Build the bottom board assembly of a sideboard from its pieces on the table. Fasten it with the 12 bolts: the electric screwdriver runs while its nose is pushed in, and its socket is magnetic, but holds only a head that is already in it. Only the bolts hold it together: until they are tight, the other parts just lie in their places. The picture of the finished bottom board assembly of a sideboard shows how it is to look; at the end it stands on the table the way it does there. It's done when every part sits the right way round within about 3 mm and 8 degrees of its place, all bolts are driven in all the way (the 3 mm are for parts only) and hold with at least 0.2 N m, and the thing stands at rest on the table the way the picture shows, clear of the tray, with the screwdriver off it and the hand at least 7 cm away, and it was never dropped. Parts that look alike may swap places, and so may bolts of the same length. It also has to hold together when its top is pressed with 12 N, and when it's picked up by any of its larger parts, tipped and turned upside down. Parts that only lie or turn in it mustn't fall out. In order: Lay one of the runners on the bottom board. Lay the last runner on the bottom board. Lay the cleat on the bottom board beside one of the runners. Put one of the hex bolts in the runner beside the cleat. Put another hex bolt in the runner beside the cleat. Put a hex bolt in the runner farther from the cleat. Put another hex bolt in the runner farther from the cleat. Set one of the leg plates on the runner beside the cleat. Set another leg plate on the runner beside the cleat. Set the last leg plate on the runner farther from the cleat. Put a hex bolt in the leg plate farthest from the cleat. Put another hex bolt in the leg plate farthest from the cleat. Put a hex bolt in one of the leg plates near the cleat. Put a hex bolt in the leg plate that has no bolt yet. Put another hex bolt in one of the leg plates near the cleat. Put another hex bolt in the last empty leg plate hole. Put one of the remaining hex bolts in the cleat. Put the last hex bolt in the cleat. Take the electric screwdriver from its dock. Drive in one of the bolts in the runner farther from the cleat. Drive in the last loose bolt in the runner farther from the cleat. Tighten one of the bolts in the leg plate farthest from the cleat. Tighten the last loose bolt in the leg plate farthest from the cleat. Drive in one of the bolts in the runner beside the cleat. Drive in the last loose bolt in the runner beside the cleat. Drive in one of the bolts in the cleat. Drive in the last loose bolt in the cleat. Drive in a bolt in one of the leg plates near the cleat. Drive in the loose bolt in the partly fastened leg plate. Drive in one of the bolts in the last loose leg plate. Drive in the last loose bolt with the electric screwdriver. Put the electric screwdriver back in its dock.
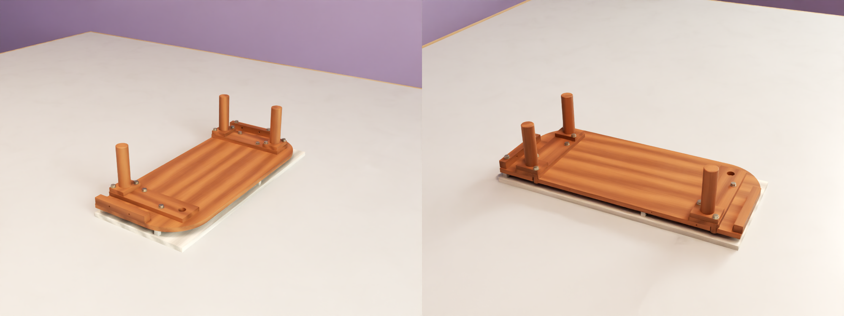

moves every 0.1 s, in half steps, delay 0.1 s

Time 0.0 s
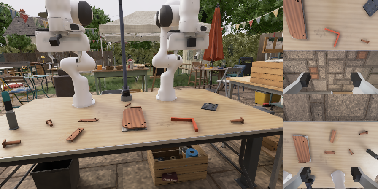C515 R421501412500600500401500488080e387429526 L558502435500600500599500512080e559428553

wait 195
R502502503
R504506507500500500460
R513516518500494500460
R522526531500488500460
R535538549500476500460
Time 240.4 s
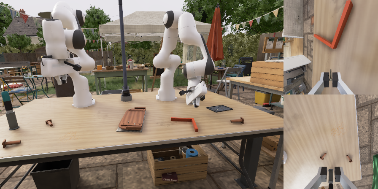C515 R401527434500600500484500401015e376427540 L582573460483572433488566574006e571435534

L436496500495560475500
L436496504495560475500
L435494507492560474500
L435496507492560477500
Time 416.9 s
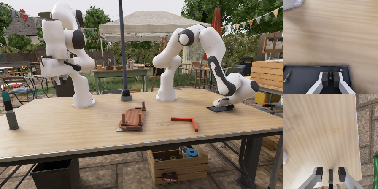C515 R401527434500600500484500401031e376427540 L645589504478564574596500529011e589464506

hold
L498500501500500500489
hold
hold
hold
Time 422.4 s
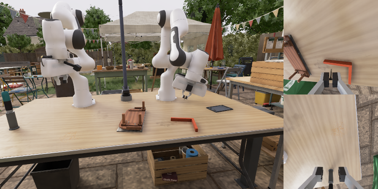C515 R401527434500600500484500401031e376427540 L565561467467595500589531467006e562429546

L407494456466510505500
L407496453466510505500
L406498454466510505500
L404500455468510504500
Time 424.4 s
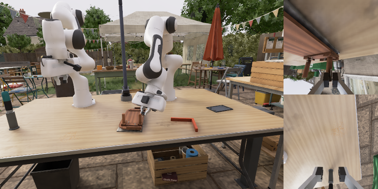C515 R401527434500600500484500401031e376427540 L501574437458577452580506440006e537447518

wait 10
L500504500
L497512499501500502500
L496522500501502506500
L496526500502502508500
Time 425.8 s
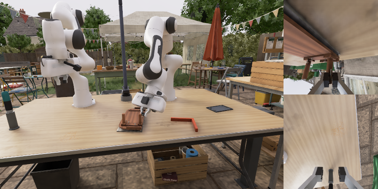C515 R401527434500600500484500401031e376427540 L501575437457577452580507440006e537448518

L498526501503500505500
L498522501
L500516500
L500510500
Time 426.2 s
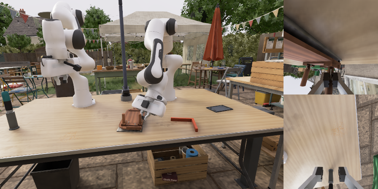C515 R401527434500600500484500401031e376427540 L501581437454576453579510440006e537450515

L500506500
L501506502
L500504500
L500502500
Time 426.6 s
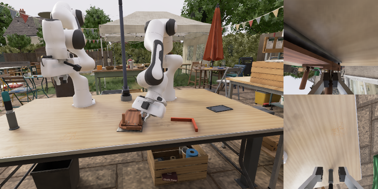C515 R401527434500600500484500401031e376427540 L501582437454576453579510440006e536451514

L500502500
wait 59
L500502500
hold
L500502500
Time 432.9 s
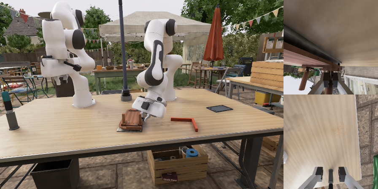C515 R401527434500600500484500401031e376427540 L501582437454576453579510440006e536452514

L500502500
L500502500500500500514
L500500500500500500505
hold
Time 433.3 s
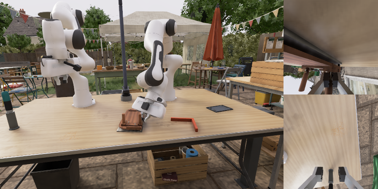C515 R401527434500600500484500401031e376427540 L500583437454576453579510440006e536452513

hold
hold
hold
hold
hold
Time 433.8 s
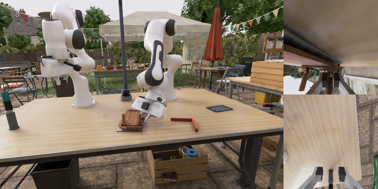C515 R401527434500600500484500401031e376427540 L500583437454576453579510440011e536452514

hold
L501500502
L501498502
L502492503
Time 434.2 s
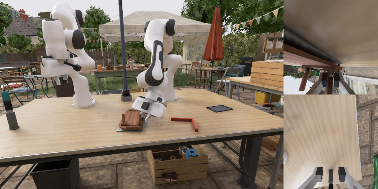C515 R401527434500600500484500401031e376427540 L501583437454576453579510440011e536452514

L505486504
L507476505
L508466507
L516456512
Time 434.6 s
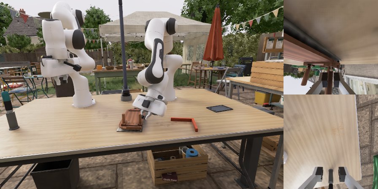C515 R401527434500600500484500401031e376427540 L502579438454576453579510440011e537450515

L527452515503500501500
L547450517507498501500
L564452524514498501500
L582462527523496501500
